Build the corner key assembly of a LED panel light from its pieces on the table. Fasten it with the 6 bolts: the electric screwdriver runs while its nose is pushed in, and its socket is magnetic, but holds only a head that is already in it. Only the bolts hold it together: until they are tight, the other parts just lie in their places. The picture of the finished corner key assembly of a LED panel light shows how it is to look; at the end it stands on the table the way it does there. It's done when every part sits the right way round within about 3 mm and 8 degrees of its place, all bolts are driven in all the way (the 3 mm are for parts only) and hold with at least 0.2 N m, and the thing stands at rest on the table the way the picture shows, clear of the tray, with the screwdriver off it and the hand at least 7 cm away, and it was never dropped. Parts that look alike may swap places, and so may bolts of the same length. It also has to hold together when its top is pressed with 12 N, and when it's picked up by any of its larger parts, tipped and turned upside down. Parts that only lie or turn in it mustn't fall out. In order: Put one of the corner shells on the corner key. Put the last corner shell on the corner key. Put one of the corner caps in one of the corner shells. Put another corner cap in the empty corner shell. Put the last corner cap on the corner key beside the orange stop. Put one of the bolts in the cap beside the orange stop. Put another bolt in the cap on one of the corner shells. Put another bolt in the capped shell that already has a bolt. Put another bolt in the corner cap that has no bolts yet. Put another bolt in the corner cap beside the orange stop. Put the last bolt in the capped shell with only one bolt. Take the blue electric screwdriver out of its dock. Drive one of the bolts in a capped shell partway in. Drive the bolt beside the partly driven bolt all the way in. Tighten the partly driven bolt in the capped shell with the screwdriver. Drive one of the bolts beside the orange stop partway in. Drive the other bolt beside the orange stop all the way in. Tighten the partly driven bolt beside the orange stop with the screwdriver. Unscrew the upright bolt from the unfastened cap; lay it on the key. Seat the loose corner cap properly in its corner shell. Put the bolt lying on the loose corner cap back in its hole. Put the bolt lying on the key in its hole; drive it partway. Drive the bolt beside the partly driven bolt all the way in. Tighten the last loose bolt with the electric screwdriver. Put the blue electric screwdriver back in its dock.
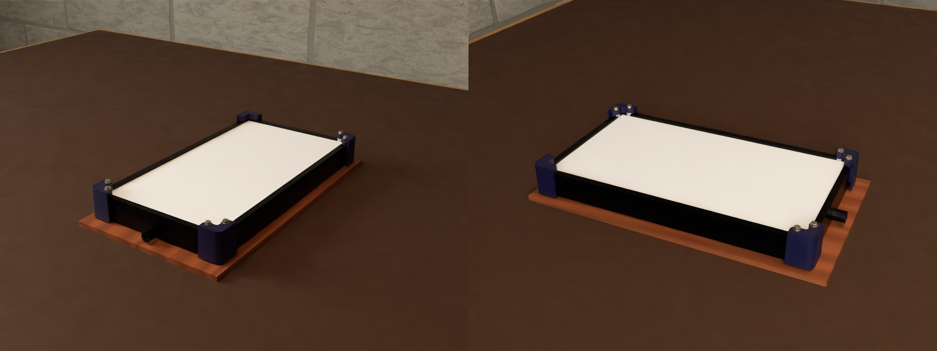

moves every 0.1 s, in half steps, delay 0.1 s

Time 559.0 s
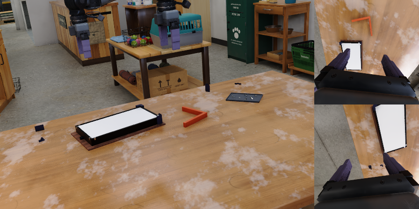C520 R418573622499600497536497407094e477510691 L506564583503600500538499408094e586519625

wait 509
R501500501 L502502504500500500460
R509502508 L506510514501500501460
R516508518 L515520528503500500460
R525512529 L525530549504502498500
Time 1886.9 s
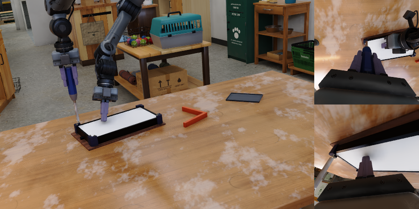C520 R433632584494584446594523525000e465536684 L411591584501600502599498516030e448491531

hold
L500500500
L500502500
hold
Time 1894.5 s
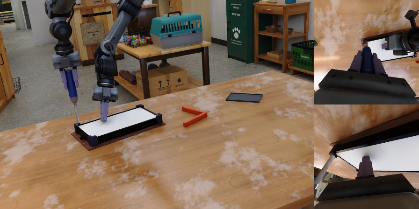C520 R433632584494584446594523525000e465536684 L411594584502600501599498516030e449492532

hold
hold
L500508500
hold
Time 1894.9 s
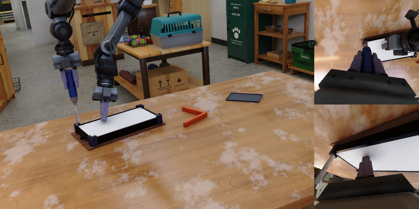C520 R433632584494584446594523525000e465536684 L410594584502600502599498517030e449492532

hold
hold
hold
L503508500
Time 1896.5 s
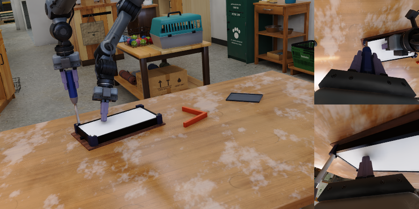C520 R433632584494584446594523525000e465536684 L410594584502600502599498516030e449493533

L503508500
hold
hold
hold
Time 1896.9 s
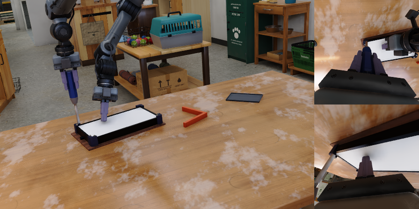C520 R433632584494584446594523525000e465536684 L411594584502600502599498516030e449493532

hold
hold
L500508500
hold
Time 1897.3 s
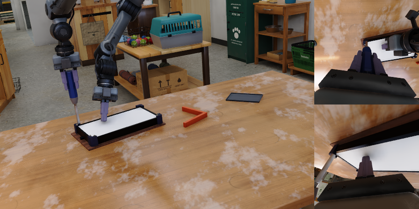C520 R433632584494584446594523525000e465536684 L410594584502600502598498517030e449493532

hold
hold
hold
hold
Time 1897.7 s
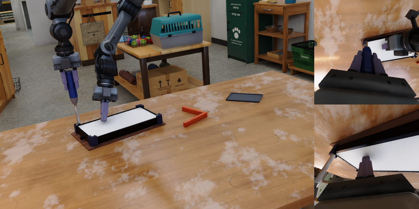C520 R433632584494584446594523525000e465536684 L410594584502600502599498517030e449493533

hold
hold
hold
hold
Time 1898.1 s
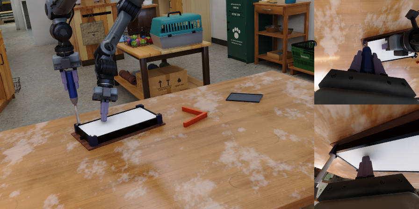C520 R433632584494584446594523525000e465536684 L410594584502600502599498517030e449493533

hold
hold
hold
hold
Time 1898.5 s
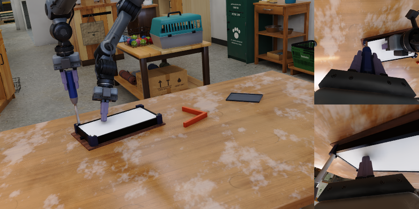C520 R433632584494584446594523525000e465536684 L410594584502600502599498517030e449493533

hold
hold
hold
hold
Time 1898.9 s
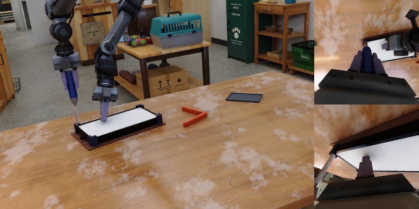C520 R433632584494584446594523525000e465536684 L410594584502600502599498516030e449493533

hold
hold
hold
hold
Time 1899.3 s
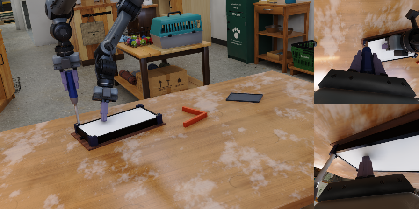C520 R433632584494584446594523525000e465536684 L410594584502600502599498516030e449493533

hold
hold
hold
hold
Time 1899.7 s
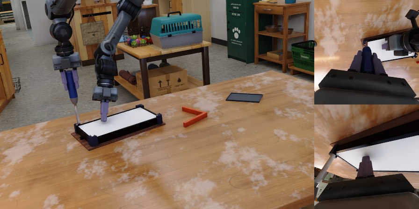C520 R433632584494584446594523525000e465536684 L410594584502600502599498516030e449493533

hold
hold
hold
hold
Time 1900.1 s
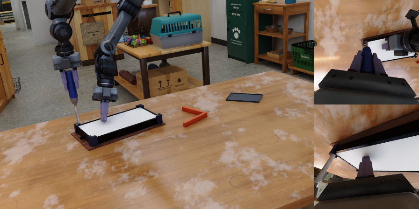C520 R433632584494584446594523525000e465536684 L410594584502600502599498516030e449493533

hold
hold
hold
hold
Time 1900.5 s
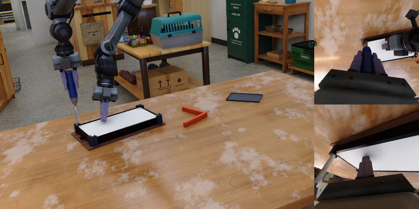C520 R433632584494584446594523525000e465536684 L410594584502600502599498516030e449493533

hold
hold
hold
hold
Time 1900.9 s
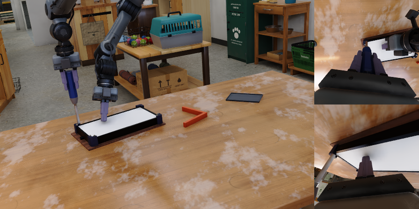C520 R433632584494584446594523525000e465536684 L410594584502600502599498516030e449493533

hold
hold
hold
hold
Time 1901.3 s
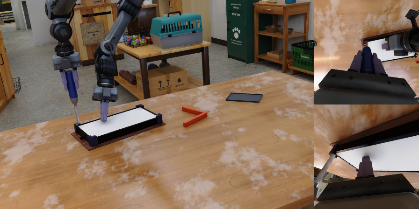C520 R433632584494584446594523525000e465536684 L410594584502600502599498516030e449493533

hold
hold
hold
hold
